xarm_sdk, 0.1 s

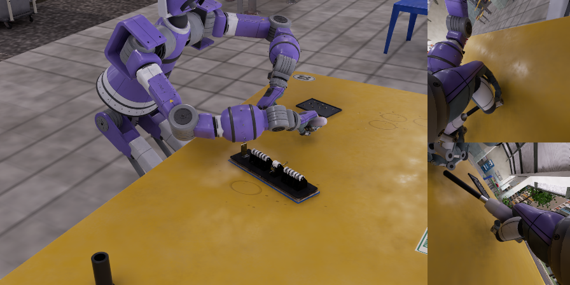R 643 41 18, 38 38 -84, 0 91 41, 0, tips 35 65 102, 20 41 65, 5 40 64, -10 38 58. L 462 57 6, 29 -11 -95, 33 94 -1, 0, tips 18 -40 106, 19 -53 108, 7 -45 63, -10 -43 56. Base. Camera 1275 -1522 905, -49 73 -48, 84 54 -3
right.set_servo_cartesian([643.0, 40.9, 18.3, 153.8, 20.4, 170.1])
right.set_gripper_position(0)
right.move_thumb(34.6, 64.7, 101.8)
right.move_index(20.5, 40.6, 64.6)
right.move_middle(5.0, 39.9, 64.3)
right.move_ring(-9.8, 37.6, 58.3)
left.set_servo_cartesian([462.3, 57.3, 6.3, -179.7, 17.7, 160.6])
left.set_gripper_position(0)
left.move_thumb(17.9, -40.2, 106.0)
left.move_index(19.4, -52.9, 107.6)
left.move_middle(6.8, -44.7, 63.0)
left.move_ring(-9.8, -42.6, 55.6)
base.move(0.0, 0.0, 0.0)

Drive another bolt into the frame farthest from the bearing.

right.set_servo_cartesian([639.8, 41.0, 16.2, 153.9, 20.2, 170.1])
right.move_thumb(34.3, 65.2, 101.4)
right.move_index(21.2, 46.8, 57.8)
right.move_middle(5.3, 47.3, 59.4)
right.move_ring(-9.9, 40.6, 55.3)
left.set_servo_cartesian([462.1, 57.0, 6.7, -179.7, 17.7, 160.6])
left.move_thumb(18.6, -43.3, 104.7)
left.move_index(19.3, -49.2, 105.3)
left.move_middle(6.8, -44.7, 62.9)
left.move_ring(-9.8, -42.1, 55.7)
base.move(0.0, 0.1, 0.0)
